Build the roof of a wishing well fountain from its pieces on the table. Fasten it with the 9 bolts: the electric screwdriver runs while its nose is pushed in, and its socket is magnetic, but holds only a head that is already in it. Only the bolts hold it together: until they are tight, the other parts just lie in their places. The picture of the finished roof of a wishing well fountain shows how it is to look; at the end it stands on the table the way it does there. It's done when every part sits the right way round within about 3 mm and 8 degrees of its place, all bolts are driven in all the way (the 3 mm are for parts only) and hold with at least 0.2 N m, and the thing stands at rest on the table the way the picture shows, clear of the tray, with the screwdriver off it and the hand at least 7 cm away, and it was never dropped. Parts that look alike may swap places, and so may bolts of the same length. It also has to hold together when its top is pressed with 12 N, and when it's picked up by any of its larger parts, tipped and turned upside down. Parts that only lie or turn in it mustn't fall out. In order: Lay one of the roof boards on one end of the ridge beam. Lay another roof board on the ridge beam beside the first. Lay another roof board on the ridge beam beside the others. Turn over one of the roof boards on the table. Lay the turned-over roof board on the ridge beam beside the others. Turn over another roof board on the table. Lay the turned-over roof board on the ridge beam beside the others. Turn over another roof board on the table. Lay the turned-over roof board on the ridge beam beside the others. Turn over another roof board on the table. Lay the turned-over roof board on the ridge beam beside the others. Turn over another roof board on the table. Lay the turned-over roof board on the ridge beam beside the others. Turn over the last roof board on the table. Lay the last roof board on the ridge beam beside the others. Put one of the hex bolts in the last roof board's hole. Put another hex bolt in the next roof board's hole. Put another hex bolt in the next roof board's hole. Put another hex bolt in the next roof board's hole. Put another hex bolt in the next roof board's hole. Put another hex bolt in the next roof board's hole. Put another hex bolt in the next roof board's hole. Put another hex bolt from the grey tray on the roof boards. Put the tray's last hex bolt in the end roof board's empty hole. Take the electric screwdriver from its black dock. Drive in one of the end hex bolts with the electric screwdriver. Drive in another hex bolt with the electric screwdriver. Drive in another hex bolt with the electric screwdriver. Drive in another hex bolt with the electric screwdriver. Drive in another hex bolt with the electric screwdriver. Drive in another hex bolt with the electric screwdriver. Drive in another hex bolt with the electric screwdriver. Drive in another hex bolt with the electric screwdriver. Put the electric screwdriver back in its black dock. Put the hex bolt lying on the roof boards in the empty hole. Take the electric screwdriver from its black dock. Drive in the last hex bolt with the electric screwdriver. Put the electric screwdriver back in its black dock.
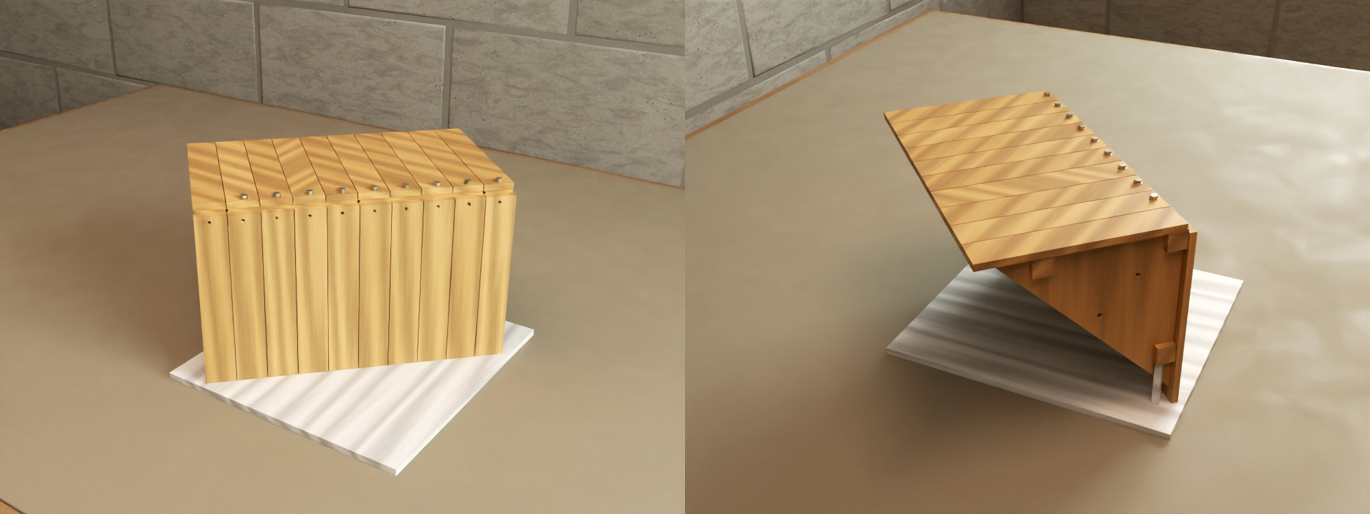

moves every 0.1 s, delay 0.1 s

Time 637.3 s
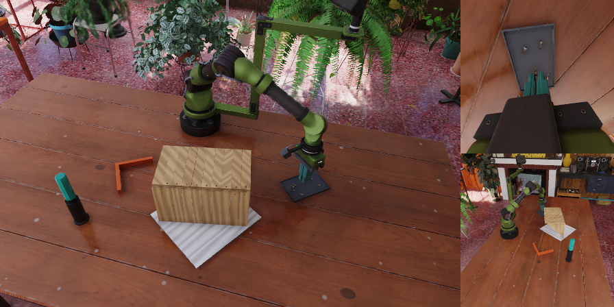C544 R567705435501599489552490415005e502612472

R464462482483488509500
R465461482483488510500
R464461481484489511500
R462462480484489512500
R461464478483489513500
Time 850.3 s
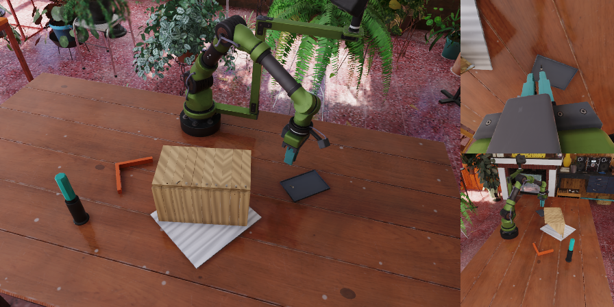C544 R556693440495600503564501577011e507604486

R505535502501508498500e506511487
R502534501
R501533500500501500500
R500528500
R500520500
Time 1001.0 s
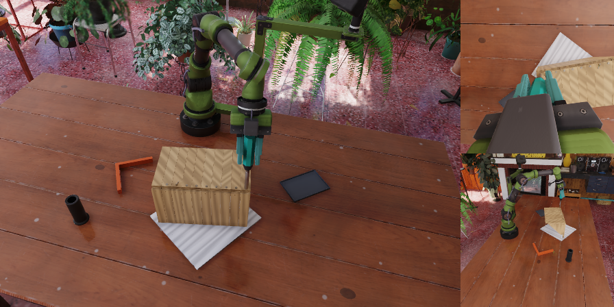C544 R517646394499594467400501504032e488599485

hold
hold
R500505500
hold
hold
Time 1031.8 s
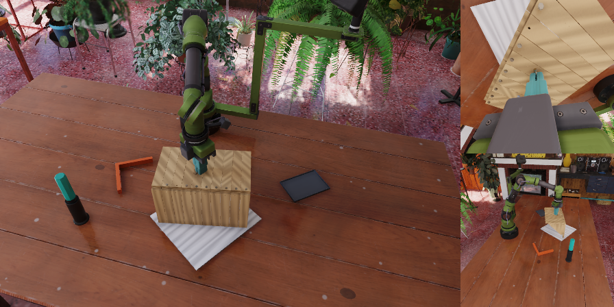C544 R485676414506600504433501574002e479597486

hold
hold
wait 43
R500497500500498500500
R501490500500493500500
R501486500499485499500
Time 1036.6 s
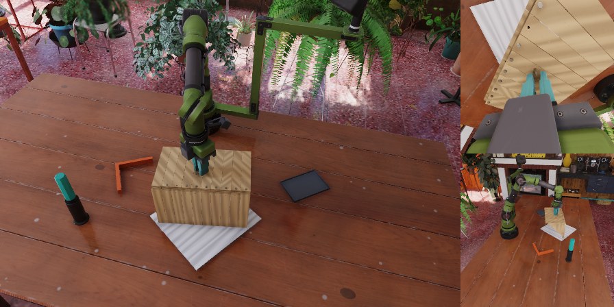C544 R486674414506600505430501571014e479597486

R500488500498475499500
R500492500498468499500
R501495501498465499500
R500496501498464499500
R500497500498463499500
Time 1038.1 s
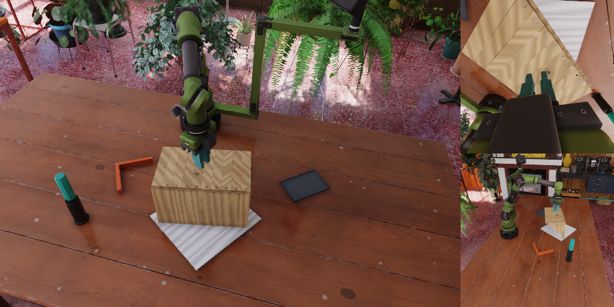C544 R486668415505600504456506411013e473596488

R500499501499463499500
R500500501499463499500
R500501500498463499500
R500501500498464499500
R500501501498465499500
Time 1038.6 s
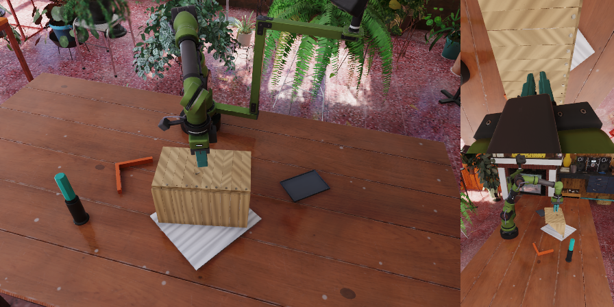C544 R486668415505600504524503403012e471596488

R500502501499468499500
R501503500499474499500
R501506500499483499500
R500507500499490499500
R500505500500496500500
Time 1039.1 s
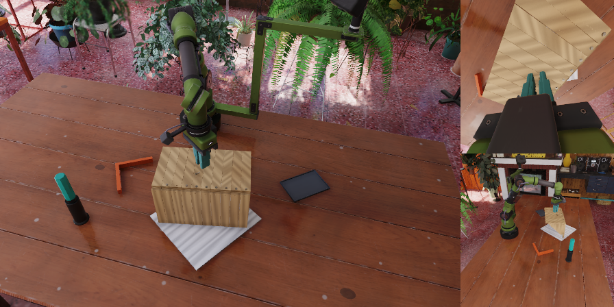C544 R486671415505600504565500424012e470596488

hold
R500500500500500500500
hold
hold
hold
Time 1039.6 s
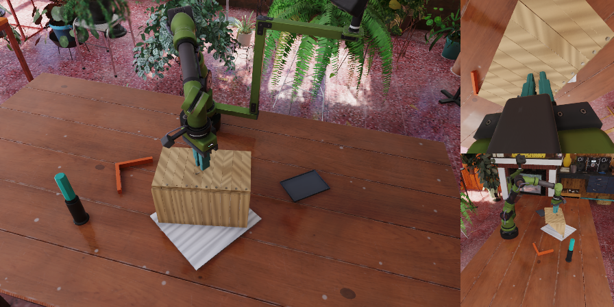C544 R486671415505600504567500426012e470596488

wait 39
R497501497
R491503492
R486506488
R484508487500499500500
R487510489
R493510494
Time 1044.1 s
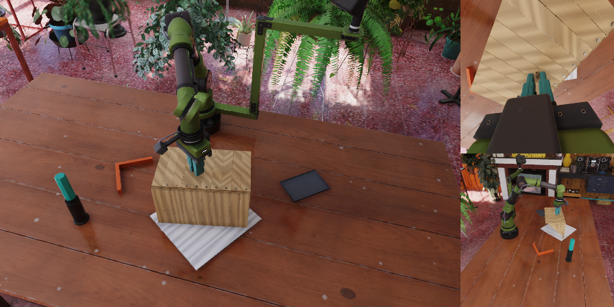C544 R481674410505600504568500426012e467600482

R498507498
hold
R500502500
R500502500500500500488
hold
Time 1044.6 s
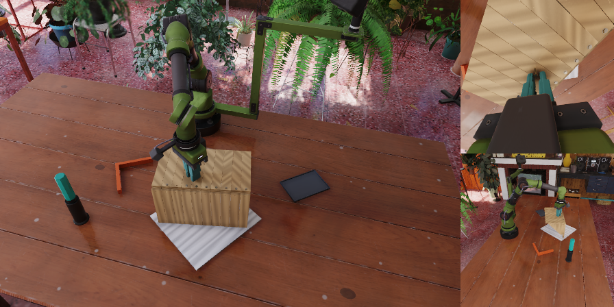C544 R480676409505600504568500426012e467600481

hold
hold
hold
hold
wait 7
R500497499497499502500
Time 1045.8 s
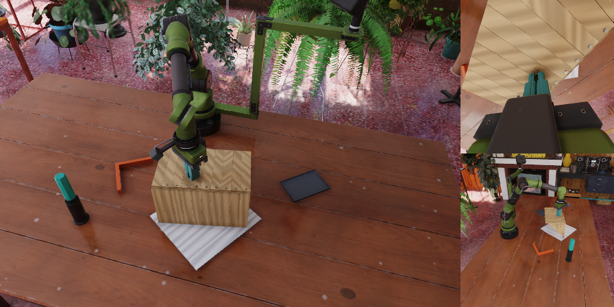C544 R480676409505600504567500426006e467600481

R498489497492497505500
R494485494484495510500
R489489491476493516500
R487492490472491520500
R487492490471491522500
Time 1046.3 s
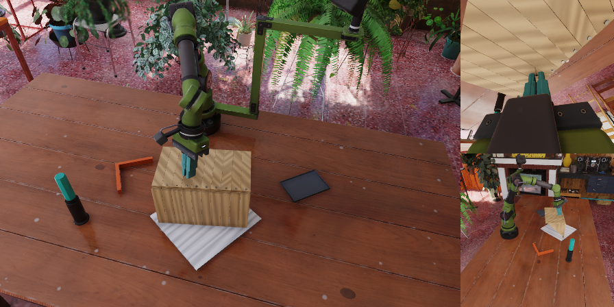C544 R474671404482592464577490437006e472593496

R489493491473492520500
R493495493478493517500
R494496494482495515500
R494496495484496515500e510499504
R494496495485497515500
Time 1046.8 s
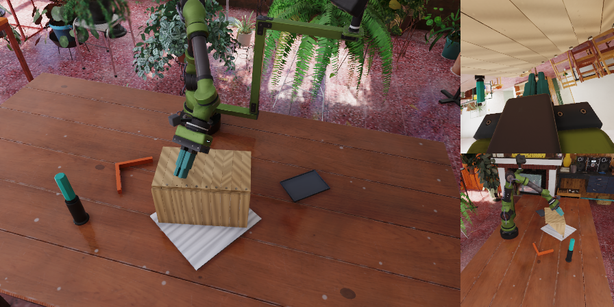C544 R470669401465565433585492449006e477590505

R495496495484497514500
R494497495485497514500
R496499495486497513500
R497501496488498510500e507505485
R499505497493499505500
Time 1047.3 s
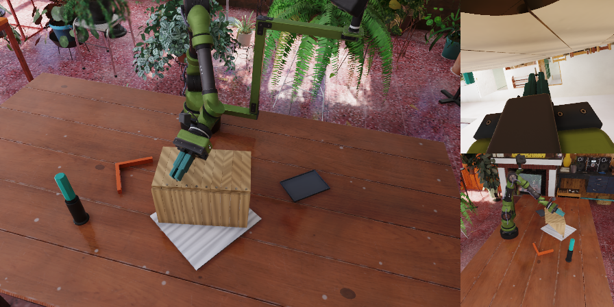C544 R468668399457536417589499454006e480592500

R500506499
R499504500500500501500
hold
hold
hold
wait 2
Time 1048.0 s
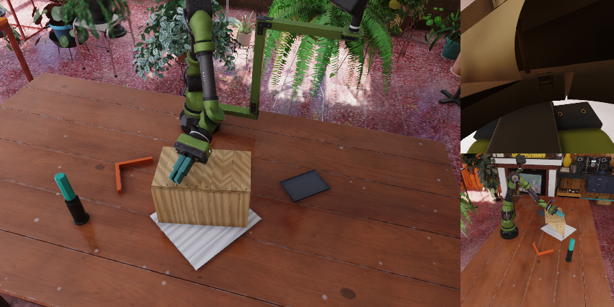C544 R468670399457534416589500454006e481592497

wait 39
R501501500
R501502500
R501502500
hold
hold
hold
hold
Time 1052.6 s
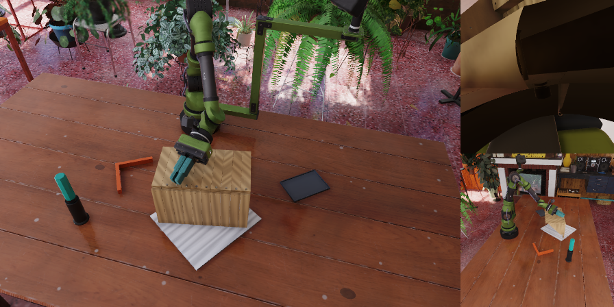C544 R468670399457534416589500454006e481592497

hold
hold
R500500501
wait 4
R499501500
R499503499
R500504499
R500502500
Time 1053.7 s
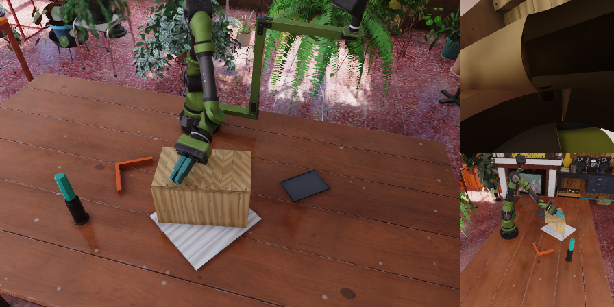C544 R468671399457534416589500454006e481593496

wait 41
R500501500
R500501500500500500514
R500501500500500500505
hold
hold
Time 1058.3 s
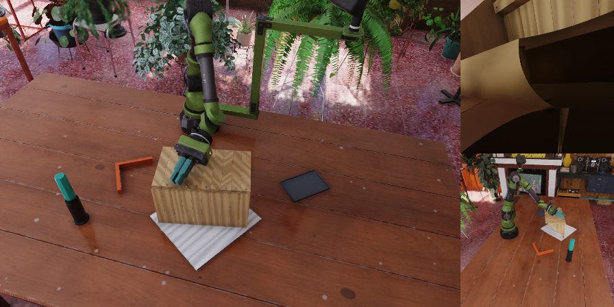C544 R468672399457534416589500454011e481593496

R499497500500501498503
R495488501498503493500
R488480501496505487510
R479481502495509477500
R473485502493513470507
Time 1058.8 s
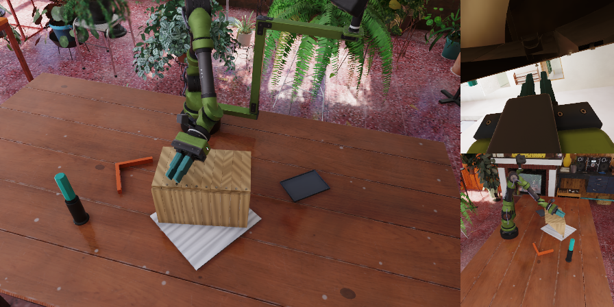C544 R464666399458538418585485449021e478590503

R471487503492517467500
R471488504492518467507
R471489504492519468500
R471490503493519469507
R472492503494519471500
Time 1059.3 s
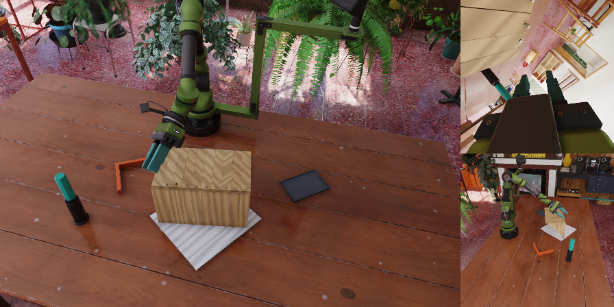C544 R449659400461554426540437433041e475589510

R472494504494520472505
R472496505494522472500
R471497505494525471503
R471498505495526471500
R470500504495527472503
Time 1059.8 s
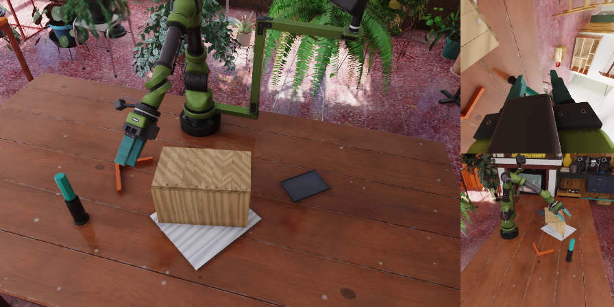C544 R431656401466570437467428439050e472590508

R470501503495528473500e485504487
R470502503495529474500
R469503504496530475500
R469504504497531476500
R469506505497532477500
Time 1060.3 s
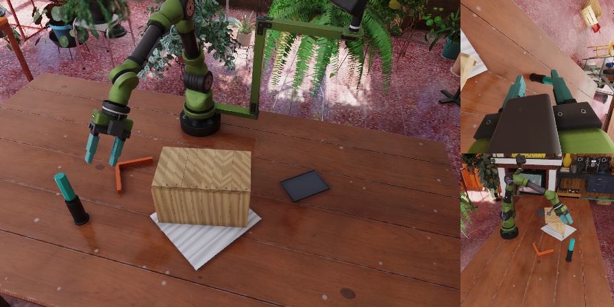C544 R416657402471581449416453472053e464593499

R470508505497533479504
R470509504498533480500
R471510503499533481500
R472510504500532484500
R474509504500529486497
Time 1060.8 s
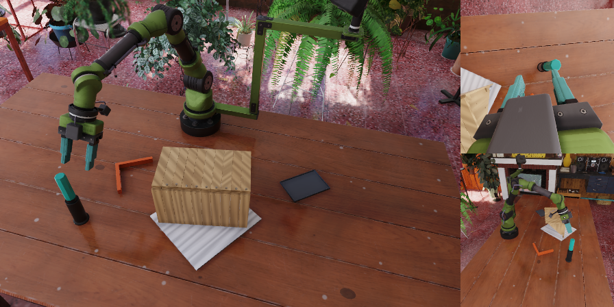C544 R400662403478591464405489531057e456600486

R480509503500523490500
R486509502500515494500
R493506501500507497500
R497503501
hold
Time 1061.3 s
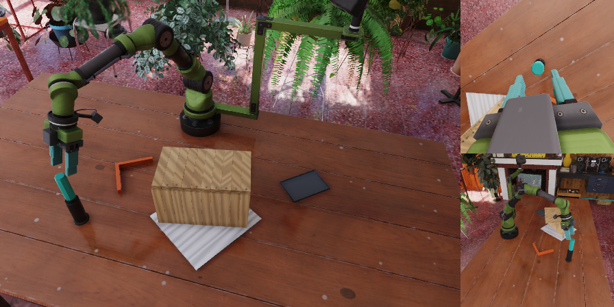C544 R392666404481594472419501558054e451604481

hold
R501500500500500500500
hold
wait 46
R498506498500504500496
R496516495500511500500
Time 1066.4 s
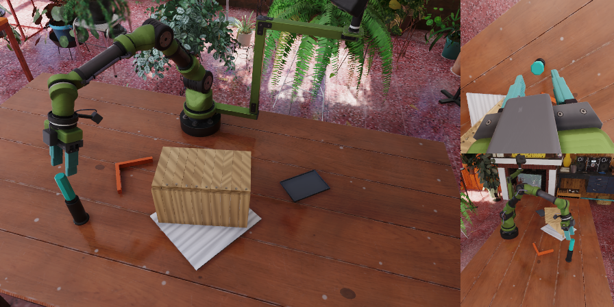C544 R392668404480594472421501562054e451605481

R494526492500513500494
R492531491500510501504
R492531491500506501500
R492528492
R492524494
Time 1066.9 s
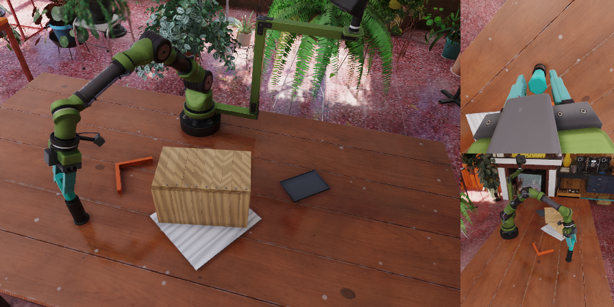C544 R388682399476594476430500572048e450612473

R493520496
R496513497
hold
R500501500
R500500500500500500460
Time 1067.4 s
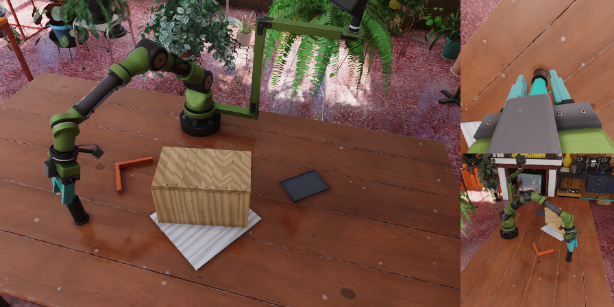C544 R387688398476594476430501572048e448615471

R500500500500500500460
R500500500500500500460
R500500500500500500460
R500500500500500500468
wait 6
R500499500
R500490501
R500478501
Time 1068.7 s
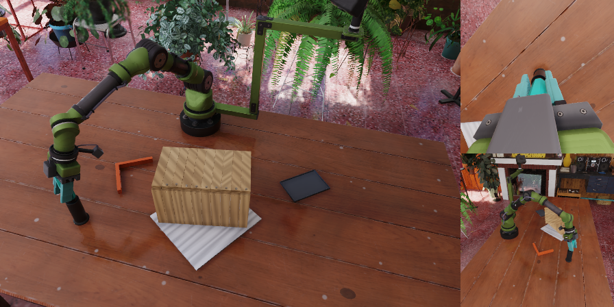C544 R387688398476594476430500572032e448614471

R499462501
R500453500
R500453501
R501459501
R505466500500499500500
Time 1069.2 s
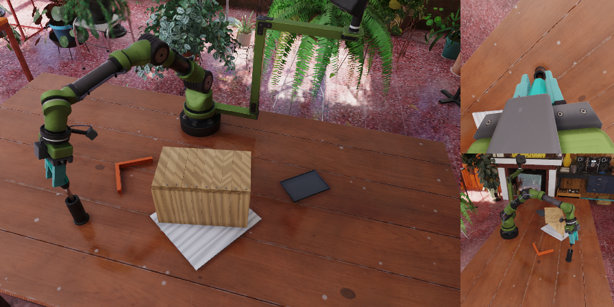C544 R387667398476594476430501571032e449611474

R512473499500496499500
R526477497500493499500
R539479496501490499500
R548481495501488499500
R550483494501487499500
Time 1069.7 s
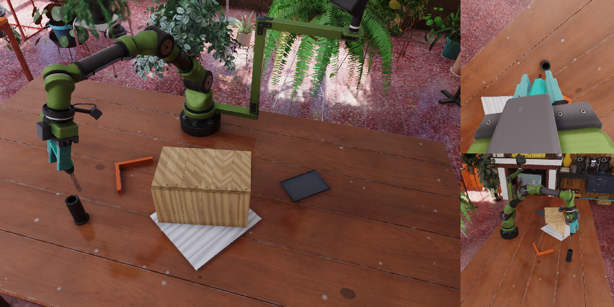C544 R403652398481594473420501561032e456605478

R551485494501486500500
R553486494501486500500
R553486494500486499500
R552486494500486499500
R551486494500487500500
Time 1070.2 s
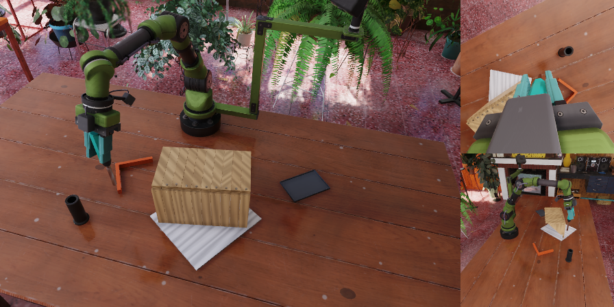C544 R431645396489595470407501538032e466598486

R552487493500487500500
R551486494499487500500
R550486494499487499500
R546488496499487500500
R542491497499488500500
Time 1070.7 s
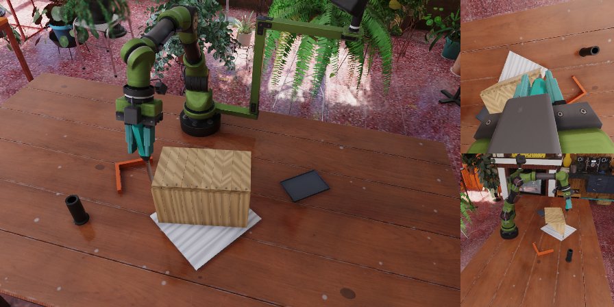C544 R456638394496594467401501516032e472595490

R531498498499492500500
R519505498500495500500
R509505498
R503502499500499500500
hold
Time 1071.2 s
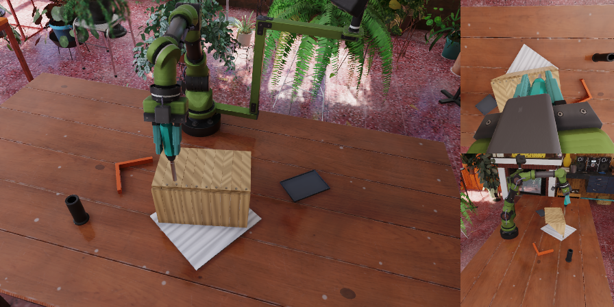C544 R468639394499594466400501505032e474595491

hold
hold
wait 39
R500500501
R500502503
R501505506
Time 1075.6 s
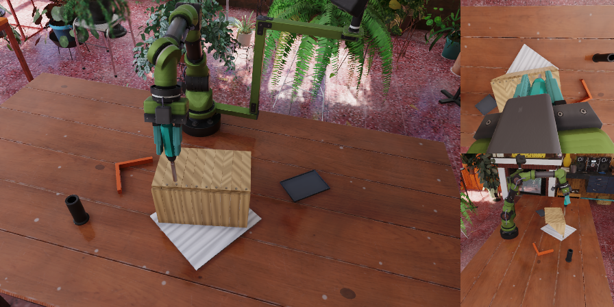C544 R468639394499594465400501505032e474594491

R501507505
R500507503
R500506501
R500505500
R500504500
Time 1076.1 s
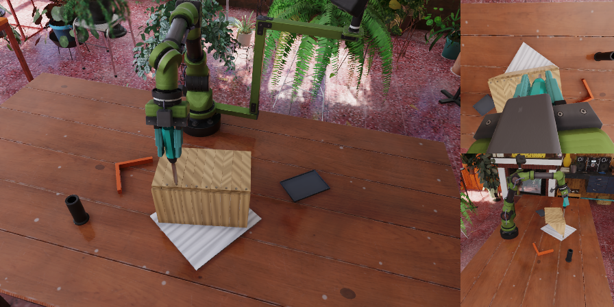C544 R468643396499594465400501505032e474594493

R499503501
R499502500
R500501500
R501501500
R501501501
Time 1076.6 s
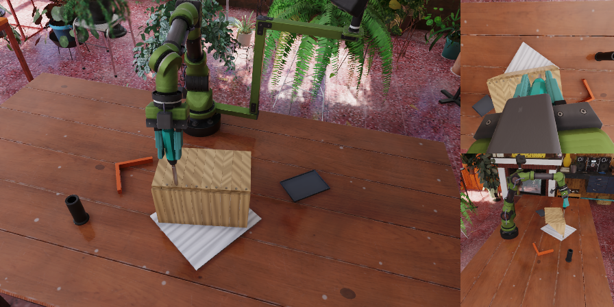C544 R468644396499594465400501505032e474594493

hold
R500502501
R500503500
R500504500
R500505500
R500506500
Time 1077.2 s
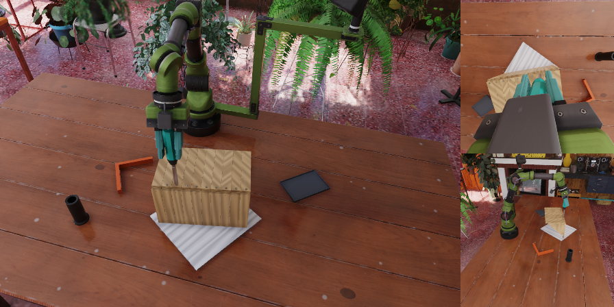C544 R468644396499594465400501505032e474593494

R500506500
R500506500
R500506499
hold
hold
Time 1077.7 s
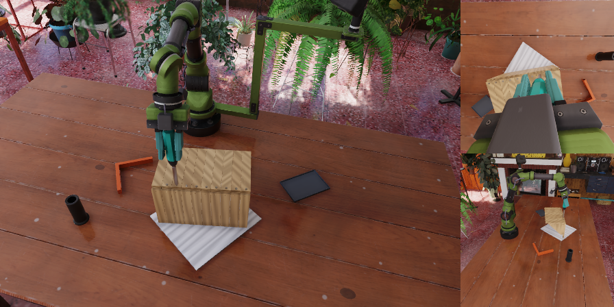C544 R468645396499594465400501505032e474594493

hold
hold
hold
R500505500
hold
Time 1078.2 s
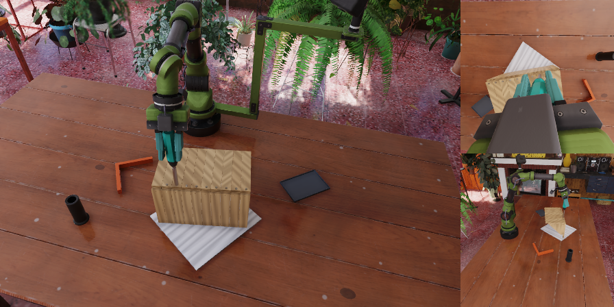C544 R468646396499594465400501505032e474594493

hold
hold
R500505500
hold
hold
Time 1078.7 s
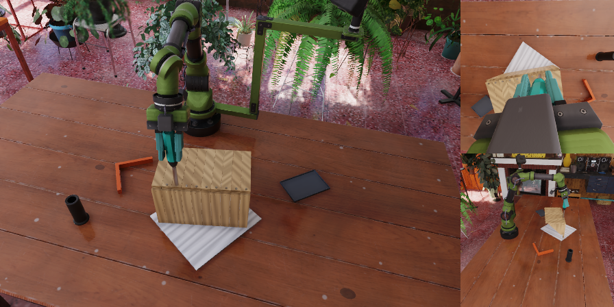C544 R468646396499594465400501505032e474594493

hold
hold
hold
hold
hold
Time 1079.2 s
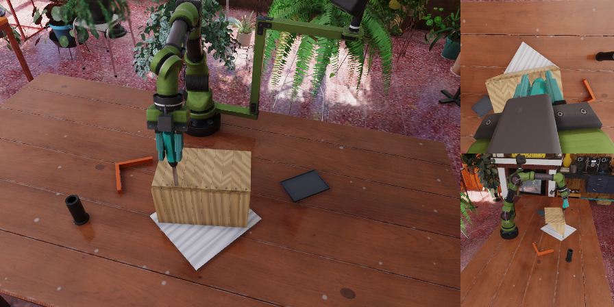C544 R468646396499594465400501505032e474594493

hold
hold
R500504499
hold
hold
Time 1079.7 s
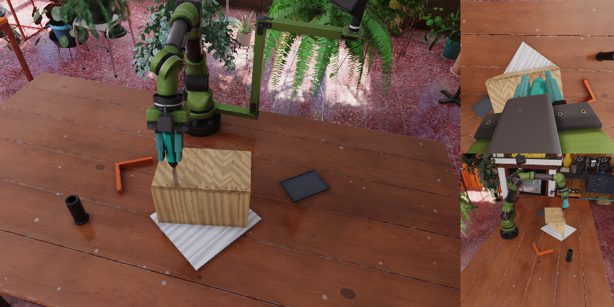C544 R468646396499594465400501505032e474594493

R500505499
hold
hold
hold
hold
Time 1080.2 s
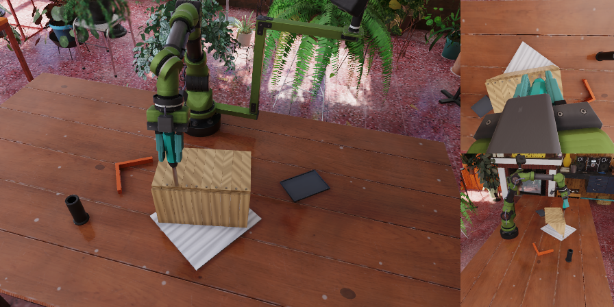C544 R468646396499594466400501505032e474594493

hold
hold
hold
R500504499
R500505499
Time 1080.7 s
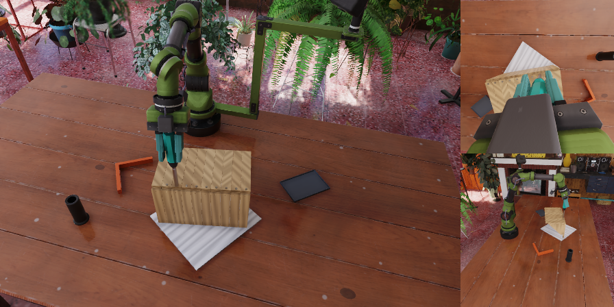C544 R468646396499594466400501505032e474594493

hold
hold
hold
R500504500
R500505500
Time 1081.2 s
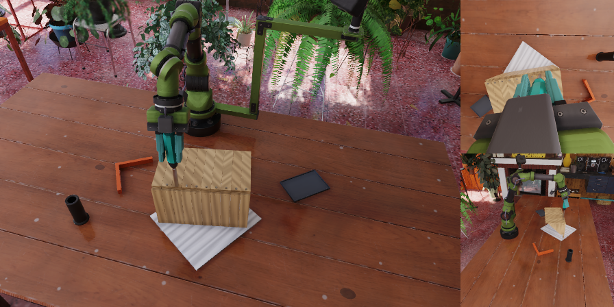C544 R468647396499594466400501505032e474594493

hold
hold
hold
hold
hold
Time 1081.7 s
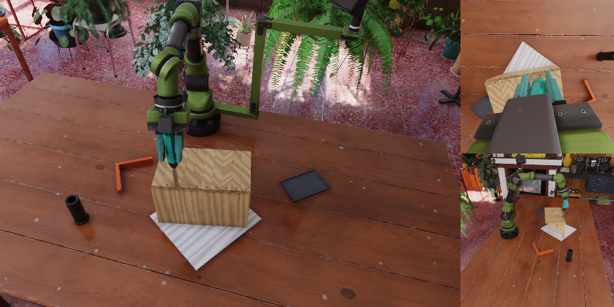C544 R468647396499594465400501505032e474594493

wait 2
R500503499
R500501499
R500499499
R500497500
R500497500
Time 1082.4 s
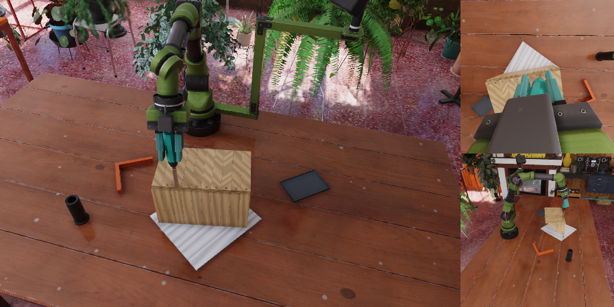C544 R468646396499594466400501505032e474594493

R500495500
R501488500
R501478500
R500479498
R499488494
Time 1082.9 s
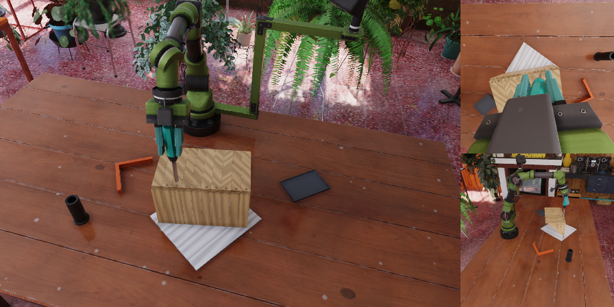C544 R468639395499594465400501505032e474594492

R500496494
R500498497
hold
hold
R500500500
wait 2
